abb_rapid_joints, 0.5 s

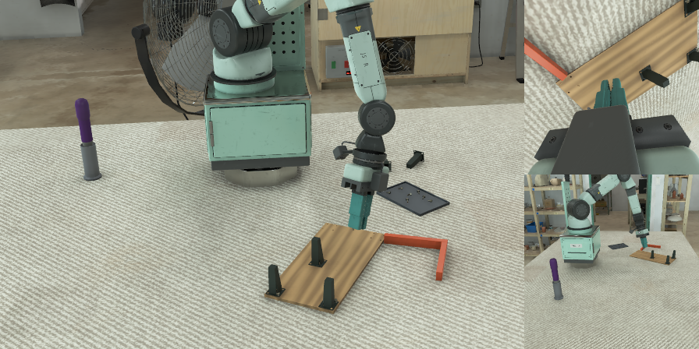R joints -37 53 -1 108 -51 22 40, 424 194 68, 25 -20 -95, 66 -68 31, 6. Camera 1819 -7 840, -91 0 -42, 3 100 -4
MoveAbsJ [-37.0,52.6,-1.1,108.0,-51.3,22.0,39.9], vmax, fine, tool0;
g_MoveTo 6.0;

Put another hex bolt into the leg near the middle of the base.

MoveAbsJ [-13.7,57.8,14.7,91.7,-33.7,39.1,22.7], vmax, fine, tool0;
g_MoveTo 4.0;
